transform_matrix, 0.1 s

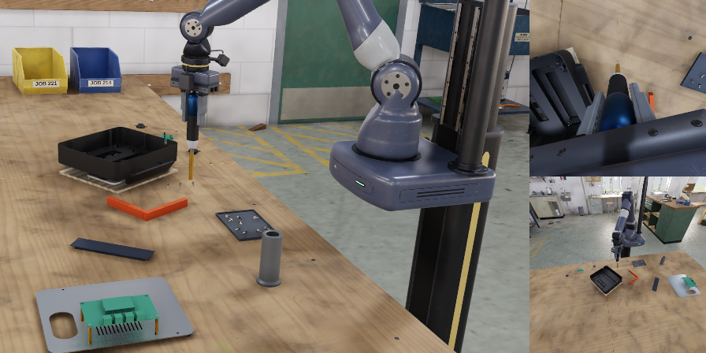R 460 -248 179, 0 0 -100, -59 81 0, 34. Base. Camera 1024 1420 664, -39 -86 -33, -92 39 8
matrix: -0.809 -0.587 -0.003 0.460 -0.587 0.809 0.002 -0.248 0.001 0.003 -1.000 0.179; gripper: 0.034
base: 0.000 0.000 0.000

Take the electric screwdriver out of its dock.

matrix: -0.834 -0.551 0.005 0.457 -0.551 0.834 -0.001 -0.248 -0.003 -0.004 -1.000 0.178; gripper: 0.000
